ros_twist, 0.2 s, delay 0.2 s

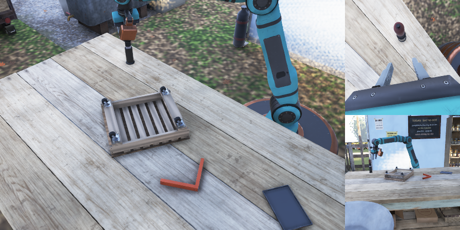R 485 -665 210, -10 -18 -98, -88 47 1, 52. Base. Camera 1260 389 889, -52 -52 -68, -69 72 -1

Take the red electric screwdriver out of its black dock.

twist: {linear: {x: -0.065, y: -0.091, z: 0.029}, angular: {x: 0.22, y: -0.13, z: 0.00}}
gripper: {position: 0.052}
cmd_vel: {linear: {x: 0.000, y: 0.000}, angular: {z: 0.00}}
